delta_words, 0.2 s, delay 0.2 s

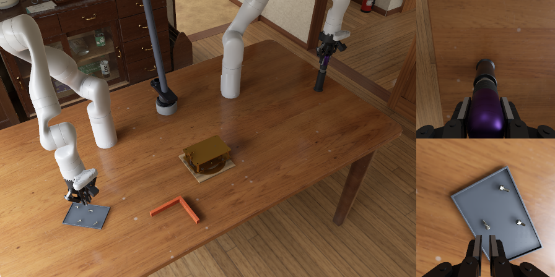R -437 1115 860, 5 100 1, -59 3 -80, 9. L 562 1012 1622, 0 100 0, -85 0 -53, 34. Camera 1194, 0 69 72, 100 0 0

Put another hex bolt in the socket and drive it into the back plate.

R right 2 up 4 tipaway 2 cw 33 tipright 1 open 1 L left 1 up 1 tipaway 0 close 34
